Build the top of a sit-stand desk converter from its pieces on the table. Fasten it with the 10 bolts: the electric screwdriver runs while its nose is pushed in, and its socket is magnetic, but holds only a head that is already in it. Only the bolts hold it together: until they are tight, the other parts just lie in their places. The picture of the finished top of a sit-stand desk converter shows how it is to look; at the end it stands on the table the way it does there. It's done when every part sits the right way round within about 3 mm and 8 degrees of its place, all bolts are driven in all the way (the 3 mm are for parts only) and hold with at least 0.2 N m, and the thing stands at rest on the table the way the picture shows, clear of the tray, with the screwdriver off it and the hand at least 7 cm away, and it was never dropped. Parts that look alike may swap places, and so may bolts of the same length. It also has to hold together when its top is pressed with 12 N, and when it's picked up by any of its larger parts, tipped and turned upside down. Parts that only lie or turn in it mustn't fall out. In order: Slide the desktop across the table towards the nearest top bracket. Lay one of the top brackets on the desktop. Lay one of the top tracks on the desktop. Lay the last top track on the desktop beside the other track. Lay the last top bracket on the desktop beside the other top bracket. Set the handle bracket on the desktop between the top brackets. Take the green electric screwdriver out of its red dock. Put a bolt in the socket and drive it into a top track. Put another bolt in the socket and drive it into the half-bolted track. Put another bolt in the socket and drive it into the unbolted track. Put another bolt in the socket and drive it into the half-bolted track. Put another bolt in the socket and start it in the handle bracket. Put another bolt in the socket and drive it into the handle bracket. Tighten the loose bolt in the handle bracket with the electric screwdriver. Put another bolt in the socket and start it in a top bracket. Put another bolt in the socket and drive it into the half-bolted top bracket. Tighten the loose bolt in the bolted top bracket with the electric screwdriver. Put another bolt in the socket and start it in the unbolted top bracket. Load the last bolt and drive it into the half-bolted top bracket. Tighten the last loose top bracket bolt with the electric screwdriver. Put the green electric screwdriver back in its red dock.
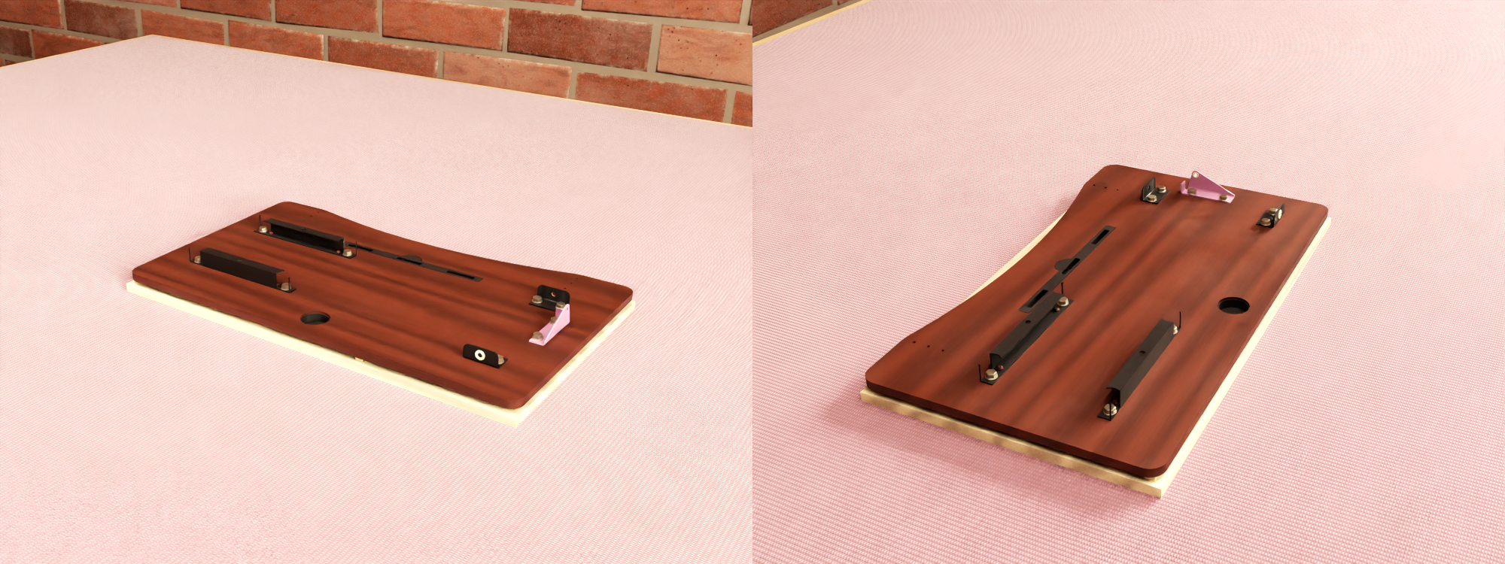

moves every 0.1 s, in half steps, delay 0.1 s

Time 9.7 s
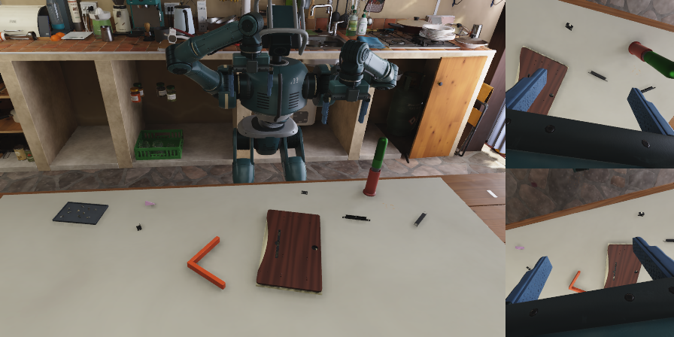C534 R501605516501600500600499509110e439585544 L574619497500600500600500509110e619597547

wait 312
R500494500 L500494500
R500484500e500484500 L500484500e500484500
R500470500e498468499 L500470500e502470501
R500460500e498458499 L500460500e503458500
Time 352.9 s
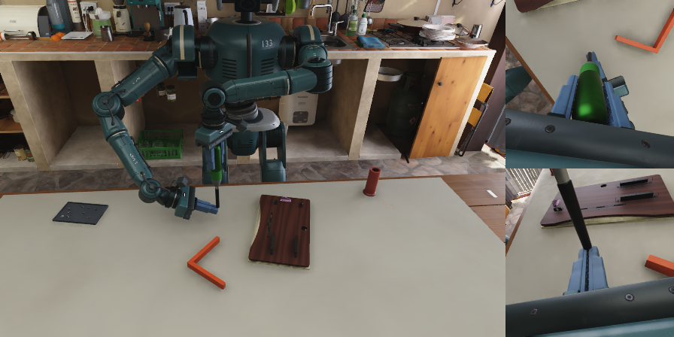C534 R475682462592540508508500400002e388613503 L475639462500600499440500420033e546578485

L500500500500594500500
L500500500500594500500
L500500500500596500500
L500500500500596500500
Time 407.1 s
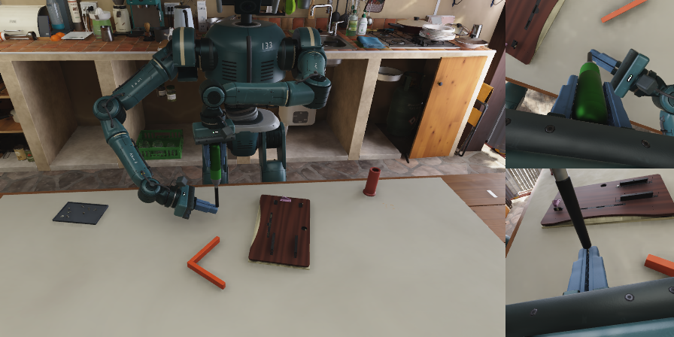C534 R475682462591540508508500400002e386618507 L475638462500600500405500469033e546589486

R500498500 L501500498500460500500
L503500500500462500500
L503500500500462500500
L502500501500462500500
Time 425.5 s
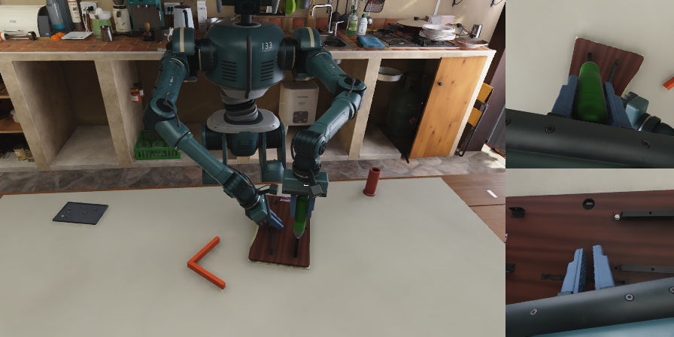C534 R526691454565576505508499400012e435606478 L535653423500600499401501512033e573593488

L500514500
hold
L500516500
hold
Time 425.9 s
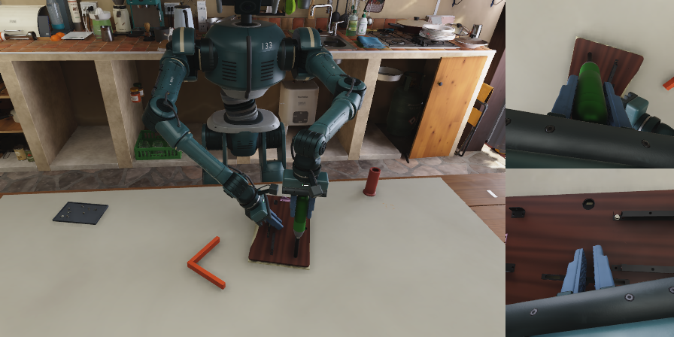C534 R526691454565576505508499400012e435606478 L535653423500600499401501512033e573593488

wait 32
R501504498 L500510500
R501506498 L501504498
R500506500 L500496500
L498490499
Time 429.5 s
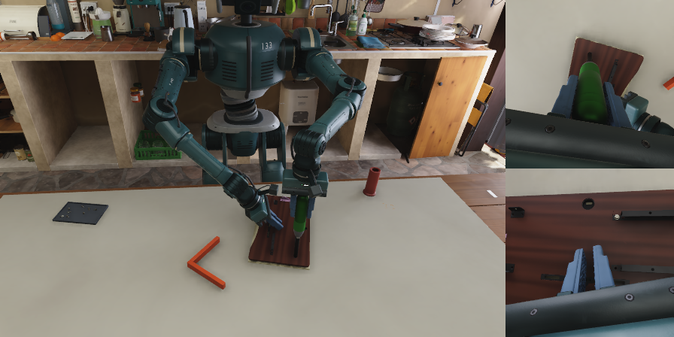C534 R526691453565576505508499400012e435607478 L535652423500600499401501513033e573592488

L498484499
L498474499
L500460503
L501454508
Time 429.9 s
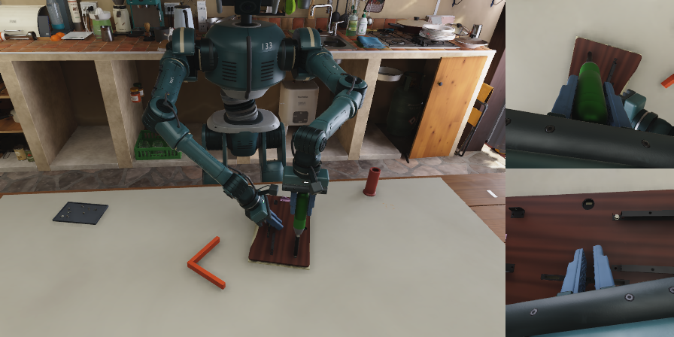C534 R526691453565576505508500400012e435607478 L535649423500600499401500513033e573591488

R498494499 L500456510
R500476497 L500466510
R501456496 L499482509
R498448499 L499492504
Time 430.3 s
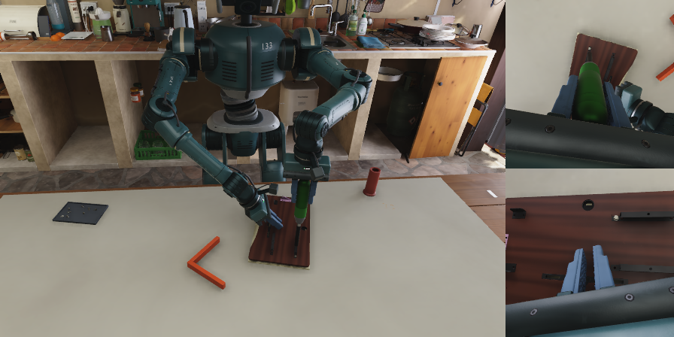C534 R526687453565576505508499400012e434602477 L535641425500600499401500513033e576587488

R471458506504504505500
R432476512507508510500
R405490515511512513500
R397500517514514515500
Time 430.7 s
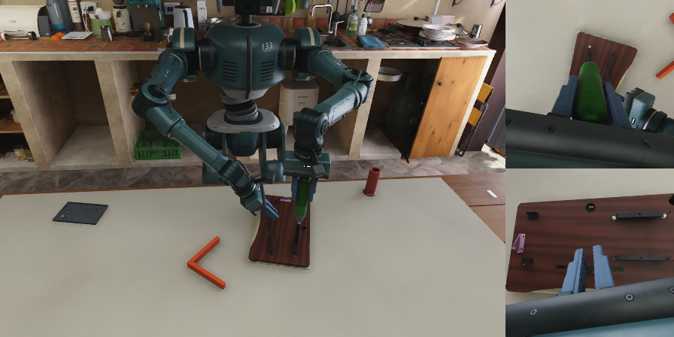C534 R516680455562579505504503400012e425592476 L535640426500600499401500513033e576587488

R393504514513514517500
R393506511513514517500
R392508513511514515500e438478521
R392510516510516517500e427492529 Le498500499
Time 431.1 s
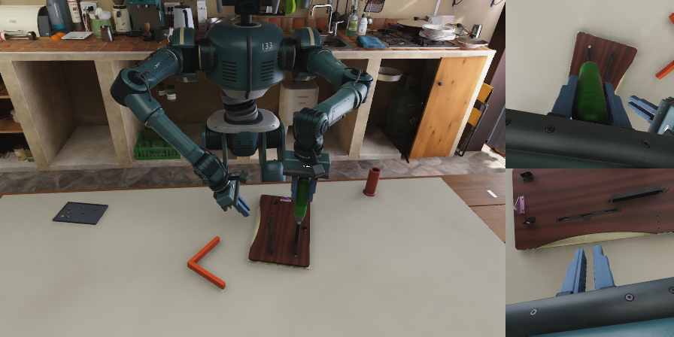C534 R497680457554584506494511401012e415586478 L535640426500600499401500513033e576587488

R391508517510516517500e421504537
R392504516510516517500e418512545
R391498510510516517500e418512552
R390502512510516517500e426516555 Le498500499
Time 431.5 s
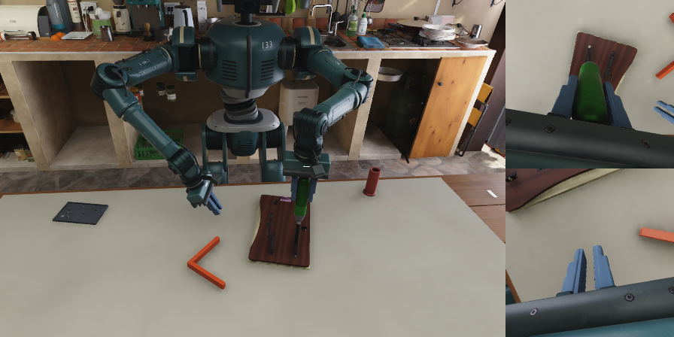C534 R474682460545589506480517403012e398585486 L535640426500600499401500513033e576587488

R390500512508516516500e431512558
R388500515507516517500
R391502517507516517500e447500556
R392496513507516515500e451502558
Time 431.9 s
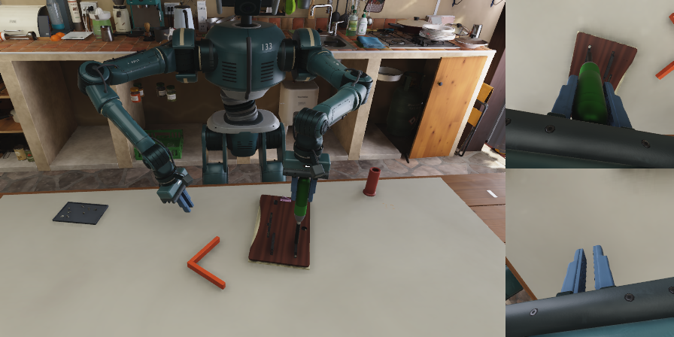C534 R449682463534594507467519408012e383587499 L535641426500600499401500513033e576588488

R392502513507516515500 Le498492499
R394502510507516517500e468498548
R395502508504518518500
R395508513504518518500
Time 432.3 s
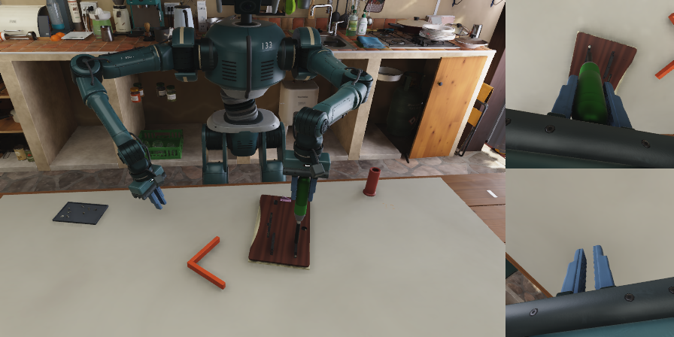C534 R427682466524597508453519414012e374586510 L534640426500600499401500513033e576586488

R396504511504518518500
R395504513504518518500
R395500513503516517500
R392496513503516517500
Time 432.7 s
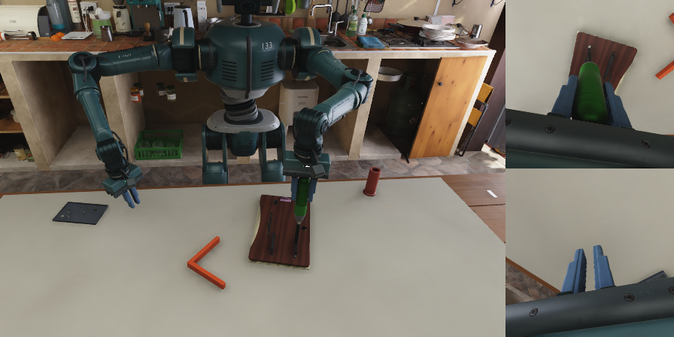C534 R404683468513599509440515421012e369587520 L535640426500600499401500513033e576587488

R392498513503518517500
R393502514503518517500
R395502513502518518500
R395502508500518517497
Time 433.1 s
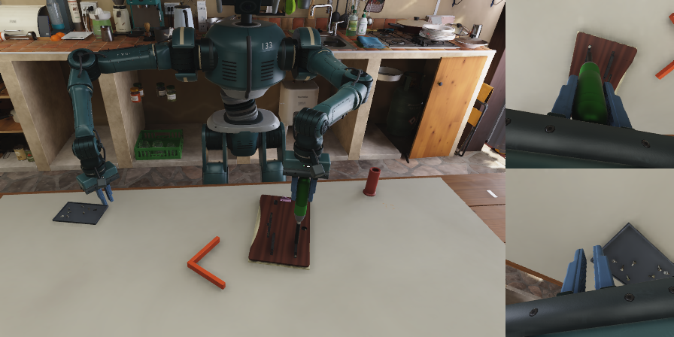C534 R378683472501599510428507431012e366587529 L535640426500600499401500513033e576587488

R411514507499514514506
R429532506499510512500
R459538502500506507500
R484534501
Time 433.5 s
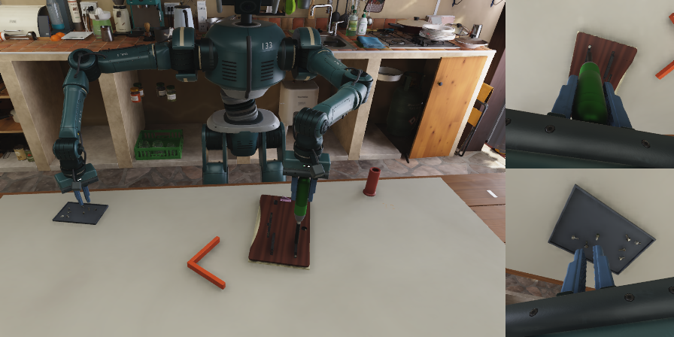C534 R360687473492599510421500439012e366588528 L535640426500600499401500513033e576587488

R497522500
R500510500
hold
hold
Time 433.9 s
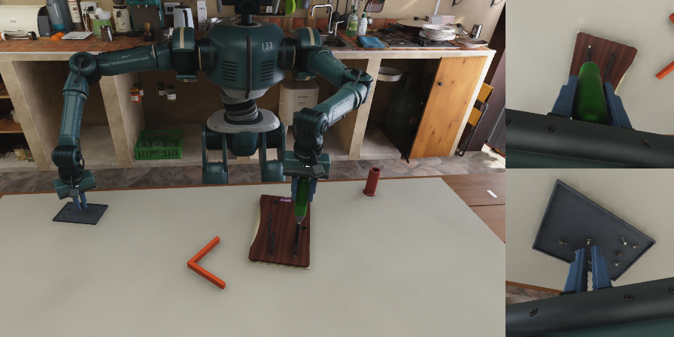C534 R359691473492599510421500439008e367589526 L535640426500600499401500513033e576587488

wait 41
R499502502
R499506502
R499510502
R499512502
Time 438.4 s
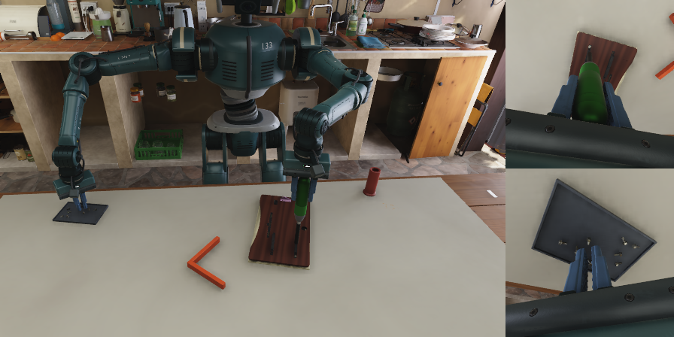C534 R359692473492599510421500439008e367589526 L535640426500600499401500513033e576587488

R497512500
R498510499
R498508499
R499506502
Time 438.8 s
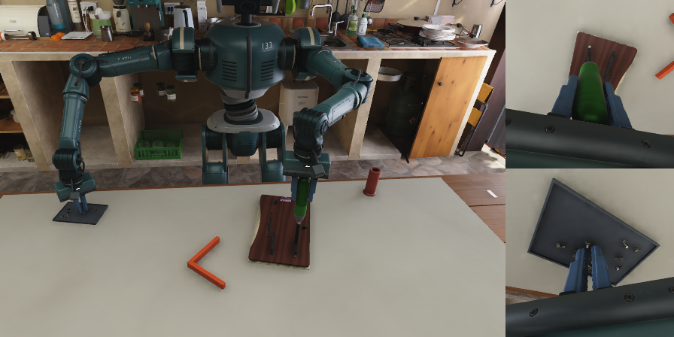C534 R359694473492599510421500439008e367590524 L535640426500600499401500513033e576587488

R499506502
R500506500
R500504500
R500500500
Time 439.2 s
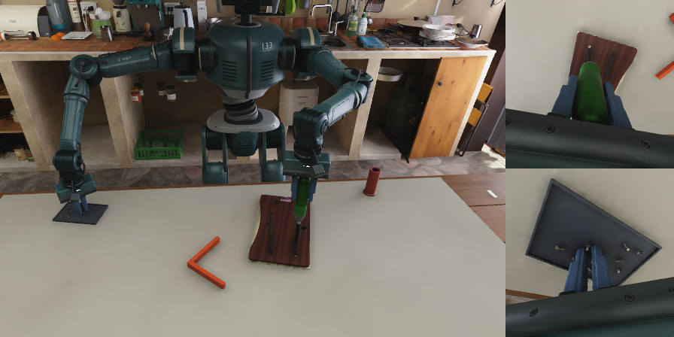C534 R359695473492599510421500439008e368590524 L535640426500600499401500513033e576587488

hold
hold
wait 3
R500500500500500500492
hold
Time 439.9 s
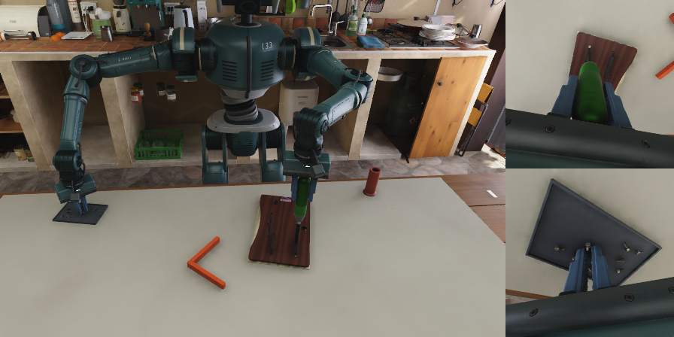C534 R359695473492599510421500439006e368590524 L535640426500600499401500513033e576587488

hold
hold
hold
hold
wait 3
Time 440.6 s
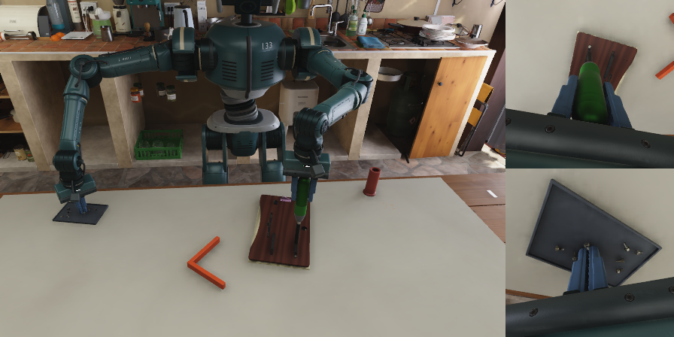C534 R359695473492599510421500439002e368590524 L535640426500600499401500513033e576587488

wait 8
R499498502 L499498502
R500486503 L486494509
R504470501 L470490521
R518458498499496494500 L448482534
R537458497501490486500 L430476546
